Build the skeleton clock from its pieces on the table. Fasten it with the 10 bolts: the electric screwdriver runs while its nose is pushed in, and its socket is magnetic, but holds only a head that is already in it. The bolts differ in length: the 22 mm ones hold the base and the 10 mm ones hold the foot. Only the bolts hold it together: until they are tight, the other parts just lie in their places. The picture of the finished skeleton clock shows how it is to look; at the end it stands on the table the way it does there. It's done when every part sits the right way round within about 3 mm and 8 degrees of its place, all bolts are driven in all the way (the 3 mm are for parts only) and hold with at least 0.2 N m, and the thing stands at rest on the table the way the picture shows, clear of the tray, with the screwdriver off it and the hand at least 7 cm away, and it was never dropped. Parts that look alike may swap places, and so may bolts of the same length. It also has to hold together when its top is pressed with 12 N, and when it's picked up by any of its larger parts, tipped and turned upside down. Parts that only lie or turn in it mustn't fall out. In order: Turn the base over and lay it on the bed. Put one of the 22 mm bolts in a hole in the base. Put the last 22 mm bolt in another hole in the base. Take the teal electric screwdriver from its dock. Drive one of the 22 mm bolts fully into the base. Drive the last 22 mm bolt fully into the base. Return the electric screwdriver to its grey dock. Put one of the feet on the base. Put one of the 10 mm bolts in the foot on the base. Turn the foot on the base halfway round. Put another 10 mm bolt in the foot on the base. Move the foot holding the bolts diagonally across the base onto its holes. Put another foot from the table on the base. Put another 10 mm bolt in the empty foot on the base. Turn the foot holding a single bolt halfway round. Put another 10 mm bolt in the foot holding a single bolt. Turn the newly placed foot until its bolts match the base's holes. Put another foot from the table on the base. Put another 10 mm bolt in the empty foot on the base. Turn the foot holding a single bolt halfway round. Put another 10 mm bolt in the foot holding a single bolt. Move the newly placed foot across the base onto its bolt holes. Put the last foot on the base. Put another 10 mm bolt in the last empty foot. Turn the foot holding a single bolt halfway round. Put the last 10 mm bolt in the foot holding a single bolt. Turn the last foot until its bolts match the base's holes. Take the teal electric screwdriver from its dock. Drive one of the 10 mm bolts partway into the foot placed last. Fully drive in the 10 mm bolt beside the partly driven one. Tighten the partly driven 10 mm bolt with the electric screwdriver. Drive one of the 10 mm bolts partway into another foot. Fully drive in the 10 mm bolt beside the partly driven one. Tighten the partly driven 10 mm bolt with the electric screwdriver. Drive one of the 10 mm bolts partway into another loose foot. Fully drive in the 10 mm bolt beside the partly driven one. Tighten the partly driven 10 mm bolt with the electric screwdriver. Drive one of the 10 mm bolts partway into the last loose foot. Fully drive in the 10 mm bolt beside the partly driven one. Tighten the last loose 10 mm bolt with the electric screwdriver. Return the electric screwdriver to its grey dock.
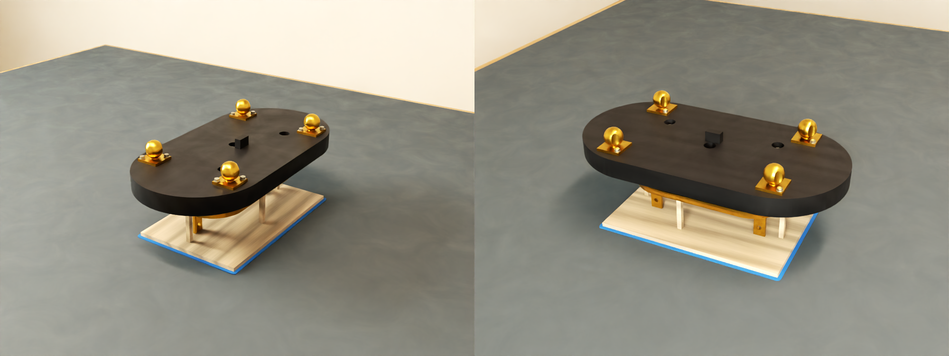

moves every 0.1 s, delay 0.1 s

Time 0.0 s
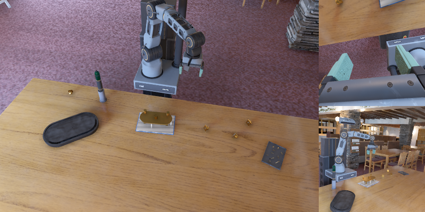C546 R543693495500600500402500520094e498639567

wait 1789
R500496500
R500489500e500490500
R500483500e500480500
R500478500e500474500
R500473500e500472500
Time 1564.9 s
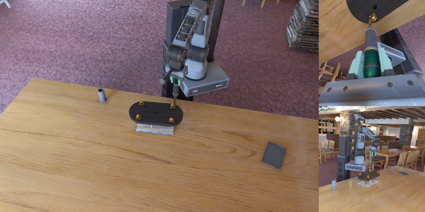C546 R524693477509598518414499551030e556619542

hold
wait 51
R500496500
R500491499
R499484499500501500500
R497479499500503500500
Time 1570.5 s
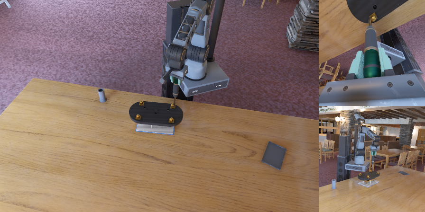C546 R524691477509598518414499551030e556619542

R488482496499512502500
R477488492499523504500
R469495491499529504500
R466498491499531504500
R464499493499533504500
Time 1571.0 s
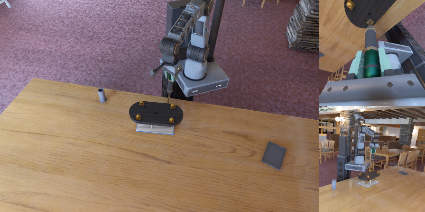C546 R515684474510599514433497575030e553620539

R463500494499533504500
R461500496499533504500
R461501497499533504500
R461501499499533504500
R460501501499533504500
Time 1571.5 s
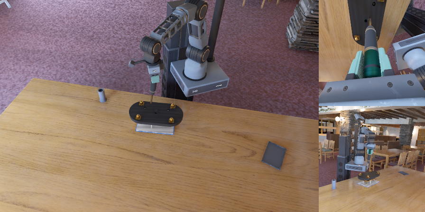C546 R494684472509599506491495600030e544623533

R460502504499533503500
R460503506498533503500
R460503508498533503500
R460503510498533502500
R460503512498533502500
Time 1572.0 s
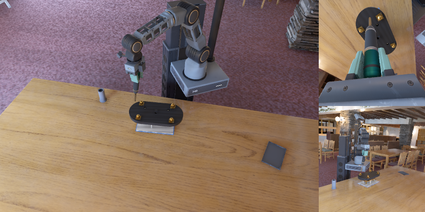C546 R472685474505600499553498585030e534627529

R460503513498533502500
R460504515498533502500
R460505518498533502500
R461505520498533501500
R462505521497533501500
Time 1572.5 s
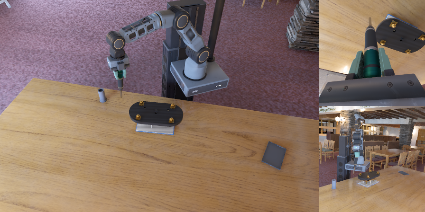C546 R449688483500600493593503536030e522632529

R461505524497534502500
R463505527497533501500
R465505529497532501500
R465506531496533501500
R466506532496533501500
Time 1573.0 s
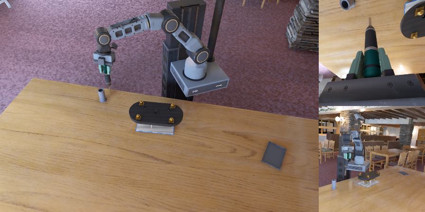C546 R428692497493599490596504473030e511639533

R468506533496533501500
R472506532496530501500
R477505529496525501500
R484503522497518500500
R491502514499511500500
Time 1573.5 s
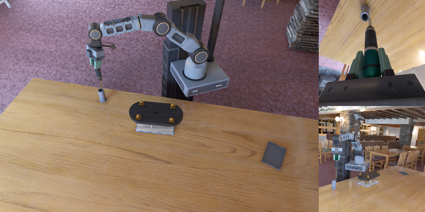C546 R412696515485598488565501424030e503646539

R496500506500506500500
R500499501
hold
hold
hold
hold
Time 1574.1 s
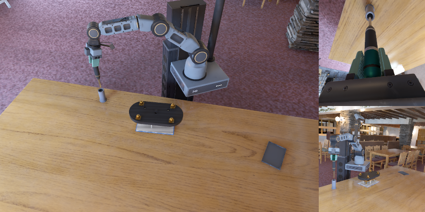C546 R410696518484598489556499417030e501648540

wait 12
R500500500
R500503500
R500508500
R500515499
R500522499
R500528499
